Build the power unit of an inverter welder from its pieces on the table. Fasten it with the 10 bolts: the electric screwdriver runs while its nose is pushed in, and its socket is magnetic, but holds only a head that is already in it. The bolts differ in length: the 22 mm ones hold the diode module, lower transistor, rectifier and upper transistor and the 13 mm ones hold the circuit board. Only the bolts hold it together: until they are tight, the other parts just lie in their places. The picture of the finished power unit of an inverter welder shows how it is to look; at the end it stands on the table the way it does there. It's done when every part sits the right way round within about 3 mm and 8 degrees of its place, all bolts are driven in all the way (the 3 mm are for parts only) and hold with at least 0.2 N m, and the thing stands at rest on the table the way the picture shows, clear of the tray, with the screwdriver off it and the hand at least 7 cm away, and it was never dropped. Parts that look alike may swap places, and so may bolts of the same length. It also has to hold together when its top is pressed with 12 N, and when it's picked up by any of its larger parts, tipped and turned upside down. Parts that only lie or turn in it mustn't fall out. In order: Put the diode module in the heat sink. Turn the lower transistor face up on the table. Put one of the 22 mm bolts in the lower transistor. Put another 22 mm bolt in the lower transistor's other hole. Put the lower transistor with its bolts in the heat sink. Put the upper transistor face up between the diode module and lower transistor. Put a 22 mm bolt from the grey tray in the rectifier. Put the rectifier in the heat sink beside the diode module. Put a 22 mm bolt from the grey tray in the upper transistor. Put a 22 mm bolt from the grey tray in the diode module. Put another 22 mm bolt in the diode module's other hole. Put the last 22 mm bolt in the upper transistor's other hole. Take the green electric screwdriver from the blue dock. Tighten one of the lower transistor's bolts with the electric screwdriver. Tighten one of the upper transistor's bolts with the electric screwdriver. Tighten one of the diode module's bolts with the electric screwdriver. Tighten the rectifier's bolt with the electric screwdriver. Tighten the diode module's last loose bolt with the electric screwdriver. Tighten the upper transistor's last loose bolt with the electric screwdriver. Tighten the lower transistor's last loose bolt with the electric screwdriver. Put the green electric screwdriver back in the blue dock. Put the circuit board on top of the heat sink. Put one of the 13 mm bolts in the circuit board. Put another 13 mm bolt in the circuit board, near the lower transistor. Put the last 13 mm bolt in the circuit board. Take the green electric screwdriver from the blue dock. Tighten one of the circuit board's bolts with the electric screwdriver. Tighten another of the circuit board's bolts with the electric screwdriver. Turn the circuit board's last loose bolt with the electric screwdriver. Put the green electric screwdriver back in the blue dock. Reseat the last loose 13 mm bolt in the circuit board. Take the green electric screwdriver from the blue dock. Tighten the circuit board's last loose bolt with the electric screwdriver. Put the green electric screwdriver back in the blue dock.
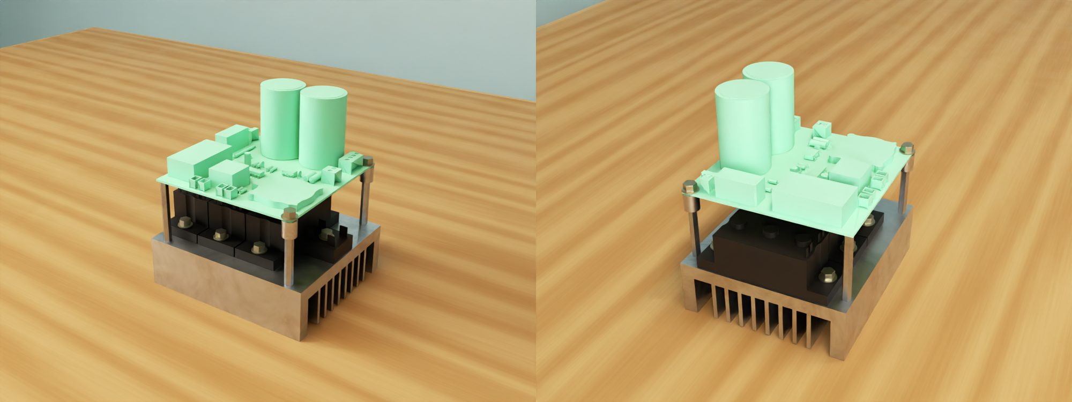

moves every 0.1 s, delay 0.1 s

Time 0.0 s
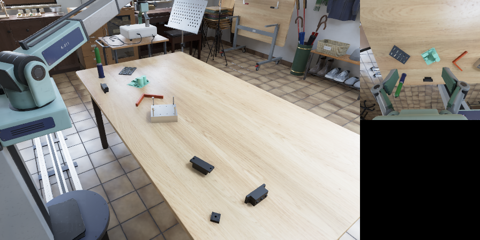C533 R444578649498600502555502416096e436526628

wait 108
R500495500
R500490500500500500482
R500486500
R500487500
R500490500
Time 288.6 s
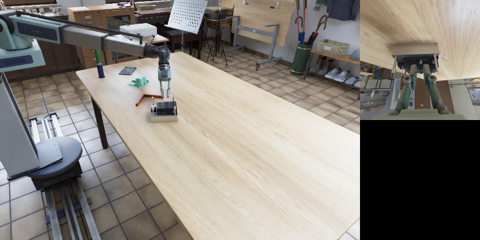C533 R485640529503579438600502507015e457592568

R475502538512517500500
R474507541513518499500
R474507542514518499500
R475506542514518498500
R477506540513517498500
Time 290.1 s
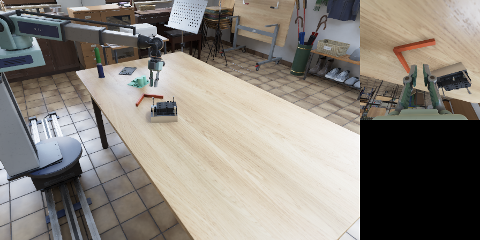C533 R466642559486595472593503463015e448584579

B500515500
B499531500
B499545500
B500551500
B500548500
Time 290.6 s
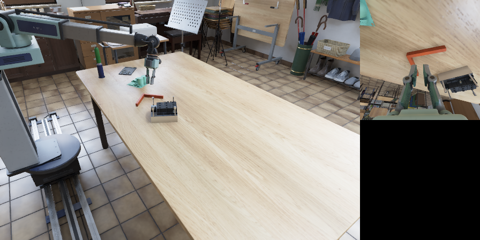C533 R458641571486595472593503463015e442584588

B500538500
B500521500
hold
hold
hold
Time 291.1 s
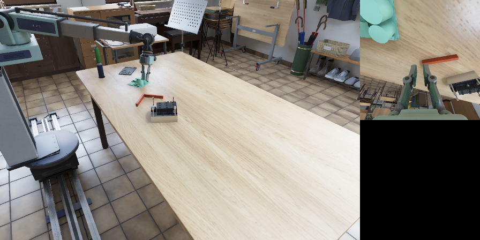C533 R451641582486595471593503463015e433584602

hold
hold
hold
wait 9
R499498502
R494491508503502499500
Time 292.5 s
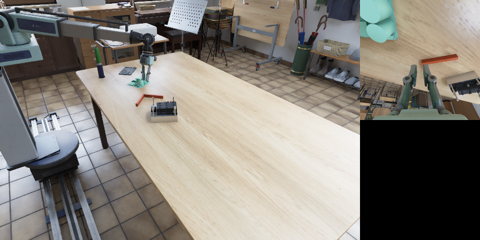C533 R451642582486595472593503463015e433584602

R489482516507505497500
R483472525510508495500
R479467533512511494500
R476470539512514494500
R475476542511517494500
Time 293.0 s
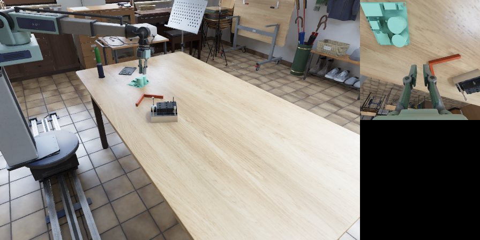C533 R445632591489598484589502455015e427576603

R475484543510518494500
R475489544509519494500
R475493542508520494500
R474496540508520494500
R475498540507520494500
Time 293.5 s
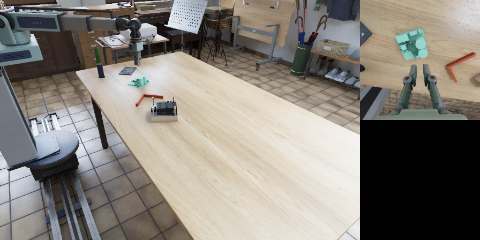C533 R434627609496600498574502433015e413568611

R476500540506520494500
R477500541505521494500
R477500541505521494500
R477499540504521493500
R477499539504520493500
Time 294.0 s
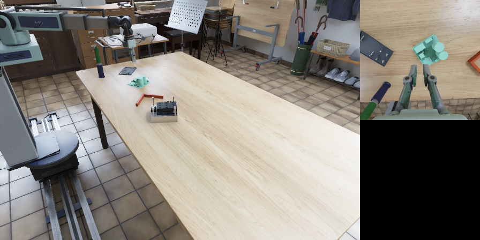C533 R424626627506600506551502414015e397568622

R476500538504520492500
R475501538504520492500
R475503539503520492500
R475505540502520491500
R476507539502519490500
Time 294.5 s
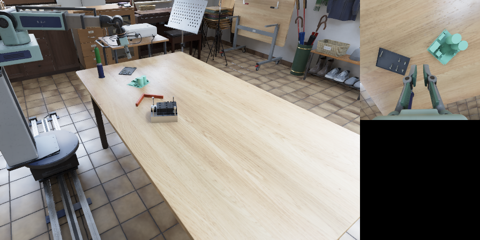C533 R414627644520598506524502403015e381569635

R477510538502519489500
R477513537502518488500
R477517537501517487500
R477523536500516485500
R478531534499514484500
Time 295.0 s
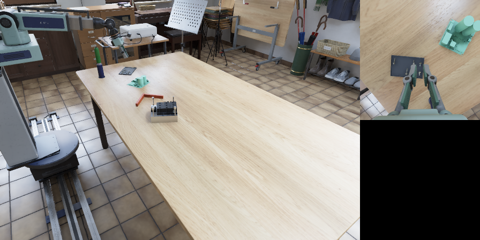C533 R405632660537593500497501400015e363574651

R481539530499511482500
R484544525498509481500
R486544521498507481500
R487541518498506482500
R490534514498504487500
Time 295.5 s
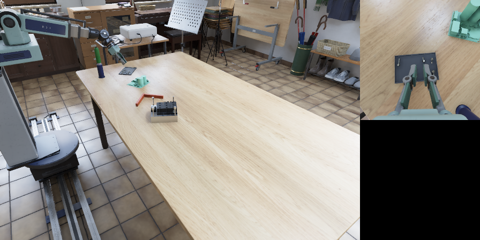C533 R398649672559580490482501402015e346593665

R493525509499502492500
R497515505
hold
hold
R500500500500500500500
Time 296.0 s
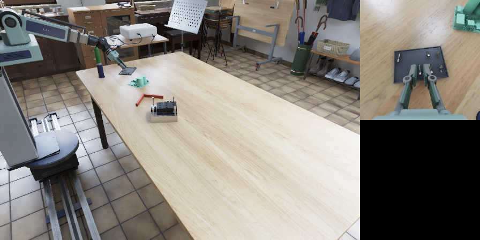C533 R396658675567574487480501402015e340605670

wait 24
R500501500
R500502500
R500504500
R500505500
R500506500
R500506500500499500500
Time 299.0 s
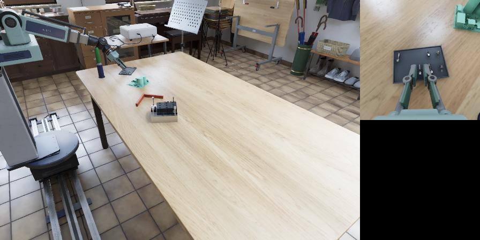C533 R396659675567573487480501402015e340606670

R500505500
R500505500
R500505500
hold
hold
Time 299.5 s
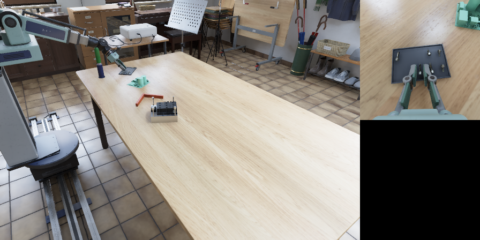C533 R396661675567573488481501402015e340608670

hold
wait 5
R500500500500500500493
hold
hold
hold
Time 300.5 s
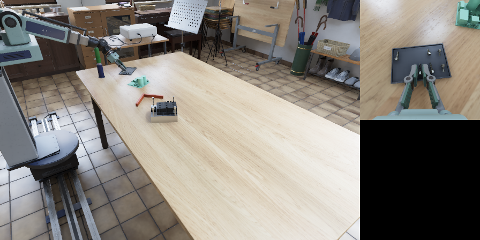C533 R396661675567573488481501402011e340608670

hold
R500500500500500500496
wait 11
R500497500
R500486499
R501472498
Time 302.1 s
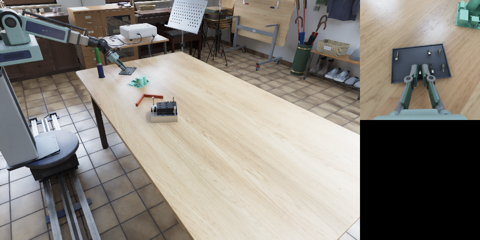C533 R396661675567573488481501402011e340608670

R503458496
R506448493
R508443489
R509441486500499500500
R509438484
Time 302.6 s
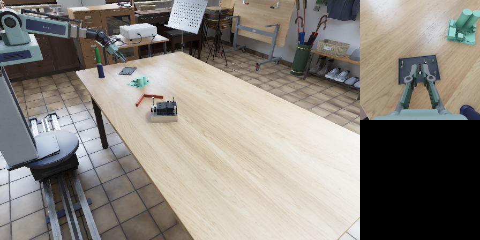C533 R398642672566574488481501402011e340594668

R511438482500498501500
R514441476500495503500
R517448469500492506500
R520456464501488508500
R522463460501485510500
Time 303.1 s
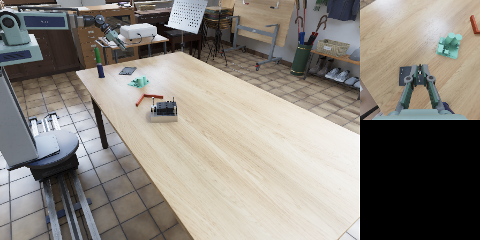C533 R403618662563577493487501401011e344572659

R524473456501483512500
R526480454500482513500
R526488454499482514500
R525493455498481514500
R524496457497481513500
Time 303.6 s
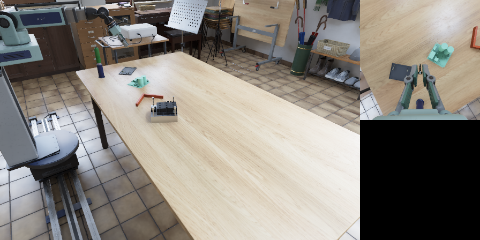C533 R413608644548588507512502401011e359558638

R523498457497481513500
R523499456496482513500
R523500455495482513500
R524500454494482513500
R524499455494481513500
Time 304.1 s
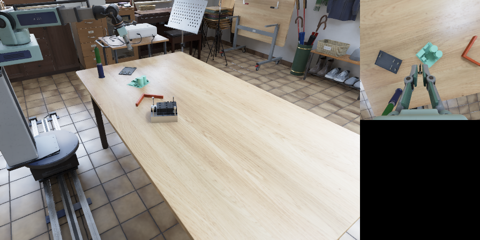C533 R422607625527595513538502407011e380554620

R525499455493481513500
R525499456492482512500
R526500456492482511500
R525500455491482511500
R524501454491482511500
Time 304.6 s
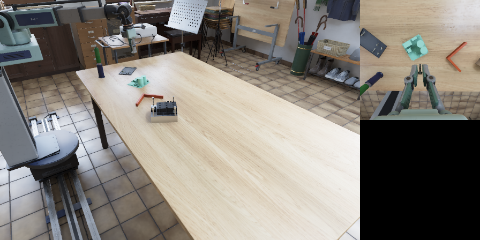C533 R432606606507599508561502421011e401551606

R523501455490482510500
R523500455489481510500
R524500454489481509500
R525500454488481508500
R525500455488482508500
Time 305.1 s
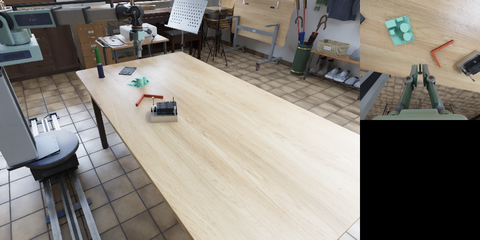C533 R442606586492599493580503440011e420551595

R526500456488482507500
R526500456487482506500
R525500457487482506500
R525500458487481505500
R525500456486481504500
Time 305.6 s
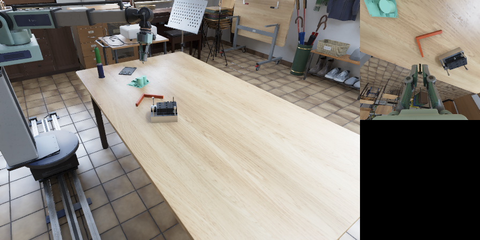C533 R453606567486595473593503462011e434552588

R526501454486481503500
R526503454486482503500
R527506453486482502500
R528511452486482501500
R528518452486482500500
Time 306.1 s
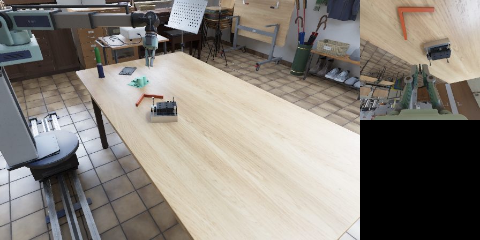C533 R464607548492587452599503488011e442557581

R527527453487484500500
R526536456490487499500
R522546463493491499500
R517552471
R511554478
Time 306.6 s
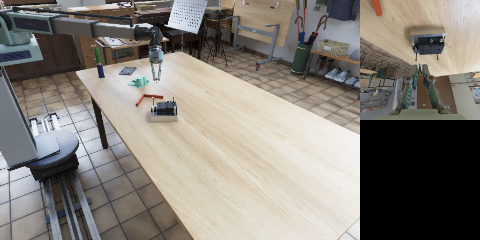C533 R475620529502579439600503507011e447571572

R506550485
R504543491500499500500
R502537496
R501530499
R500524500
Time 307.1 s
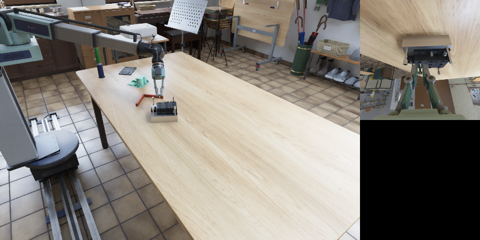C533 R478639524503579438600503509011e450590566

R500514501
hold
hold
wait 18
R500502499
R500504498
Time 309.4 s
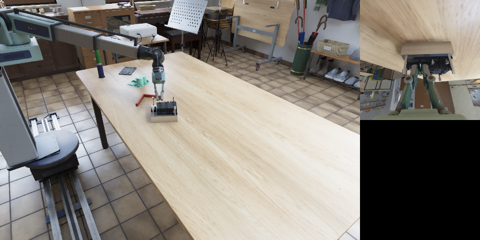C533 R478644524503579438600502509011e450595566

R500506497
R500506498
R500506499
R500506499
R500507500
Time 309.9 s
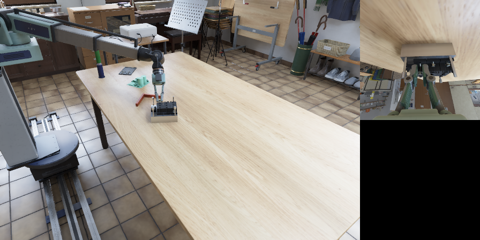C533 R478646523503579438600503509011e450597566

R500507500
R500506500
R500506500
R500505500
R500504500
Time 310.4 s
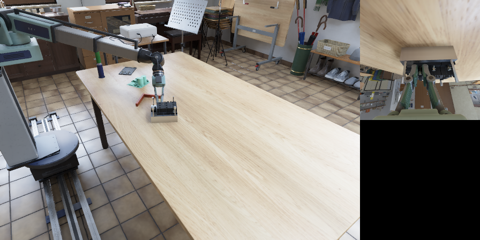C533 R478649523503579438600502509011e450600566

hold
hold
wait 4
R500500500500500500514
R500500500500500500504
hold
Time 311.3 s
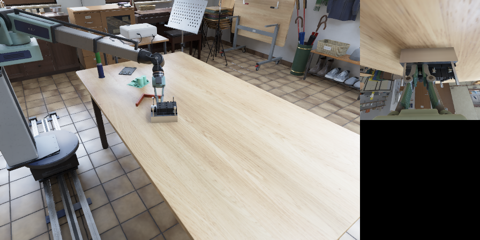C533 R478650523503579438600502509011e450600566

hold
hold
hold
hold
hold
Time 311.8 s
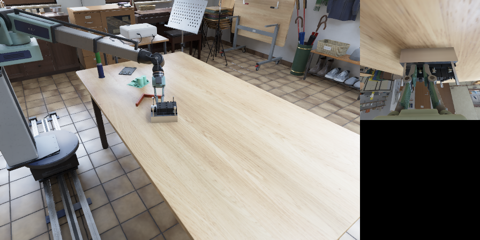C533 R478650523503579438600502509015e450600566

hold
hold
hold
hold
hold
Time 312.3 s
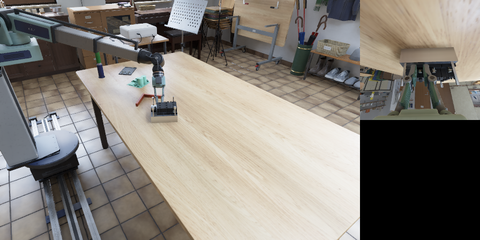C533 R478650523503579438600502509015e450600566

hold
hold
hold
hold
hold
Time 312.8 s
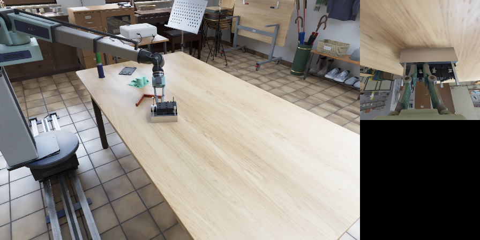C533 R478650523503579438600502509015e450600566

hold
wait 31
R500496502
R499487506
R498474510
R497462512501501500500
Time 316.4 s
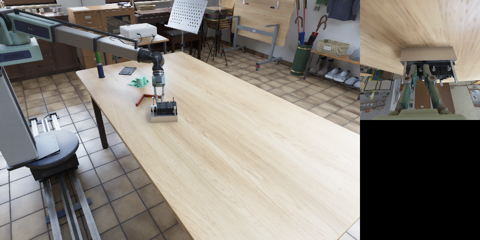C533 R477648524503579438600502509015e450599566

R494462516503505500500
R488476522508510500500
R483492529511514500500
R480502534513516500500
R479505536513516500500
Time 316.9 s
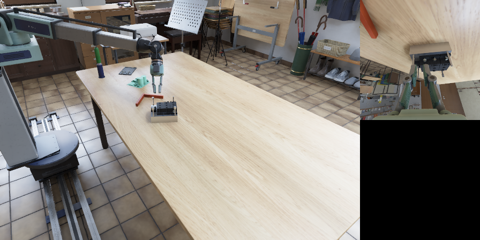C533 R473638533497584446600502498015e449587570

R478506536514517499500
R478507535514516499500
R479507533513516498500
R482506529511514498500
R486504522509511498500
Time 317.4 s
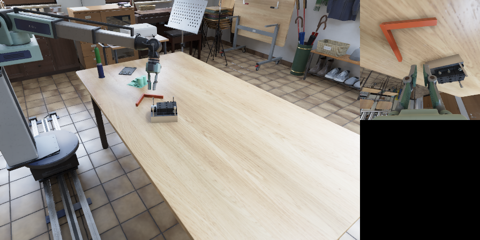C533 R464641548489593464597502475015e445585575

R491503515506507499500
R496501508504504499500
hold
R500500501
hold
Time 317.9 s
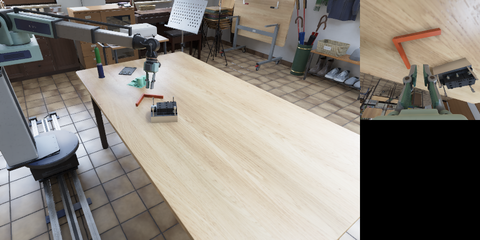C533 R461641553488595472594502467015e442584576

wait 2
B500504500
B500514500
B500530500
B499544500
B499554499
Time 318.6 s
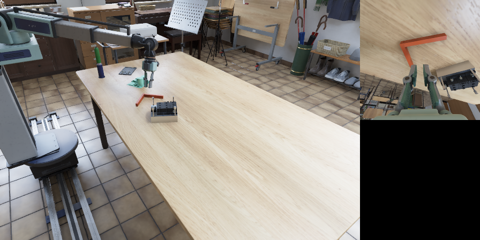C533 R457642560487595472594503467015e439584580

B500559499
B500558500
B500553500
B500543500
B499529499
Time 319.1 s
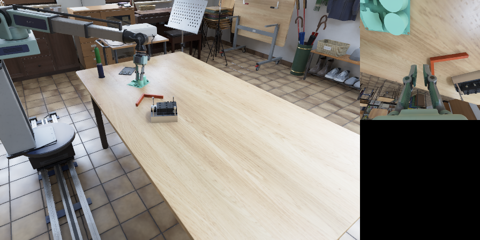C533 R440641584488595472594502467015e423584605

B499513500
hold
hold
hold
hold
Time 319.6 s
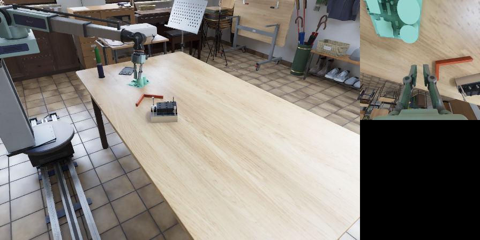C533 R437642588488595472594502467015e419584611

hold
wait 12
R500499500
R500489501
R500475501
R499459503
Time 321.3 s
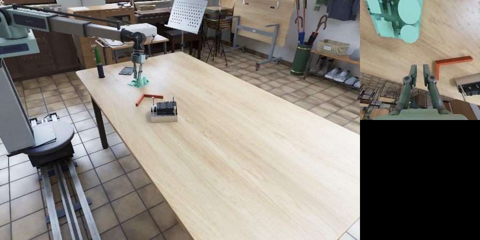C533 R437641589488595472594502466015e419583611

R496448504
R495441506
R494440508501501500500
R492441513503504499500
R488444519506508498500
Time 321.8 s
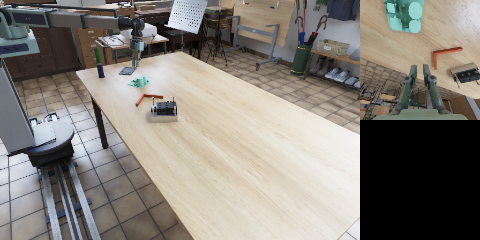C533 R436620591488595472594502466015e417565613

R484453526509512497500
R482463530511515495500
R481475533512516494500
R481482534512517493500
R481488534512517493500
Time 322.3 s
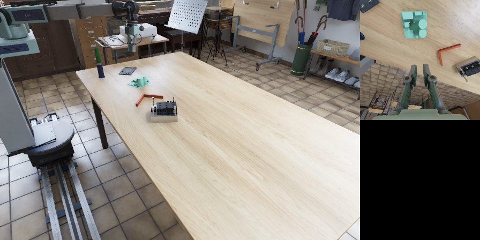C533 R430601601490598486588502452015e410547616

R481492534512517492500
R481495533512517492500
R481497532511518491500
R482499531510518490500
R483500530510517490500
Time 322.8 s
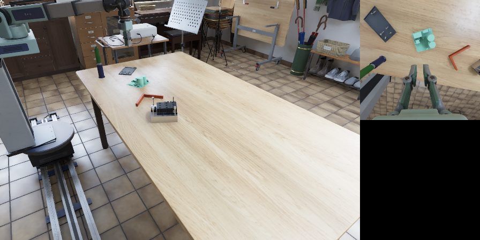C533 R422598616500600504573502432015e397543620

R483500531510517489500
R483500532509517489500
R483500533508517488500
R483500532508517488500
R482500532507517487500
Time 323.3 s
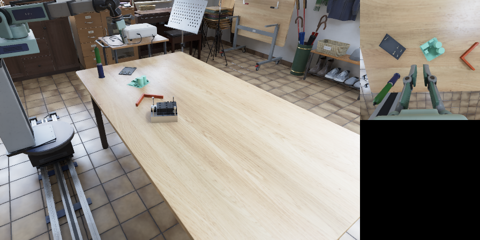C533 R415598629519597514554502416015e379545627

R482500534507517487500
R481501535506517487500
R481502534505517487500
R481505533504517487500
R481508532503517486500
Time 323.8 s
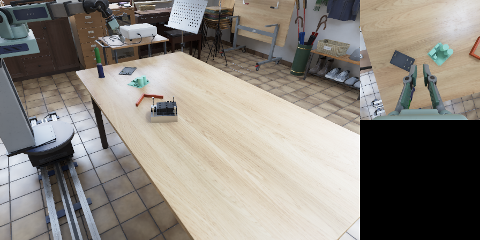C533 R407599644540590515531502405015e360549639

R482514532503517486500
R482521533502517486500
R483531532502516486500
R485540530501515487500
R486549525501511490500
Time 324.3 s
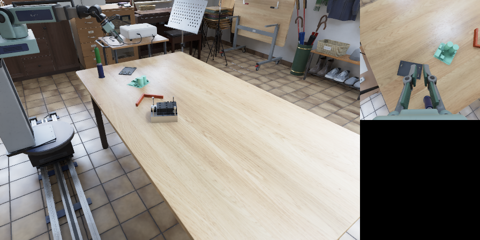C533 R400606658560580505507501400015e341560655

R488554520500508493500
R490558513
R492560507
R495561504
R496561502
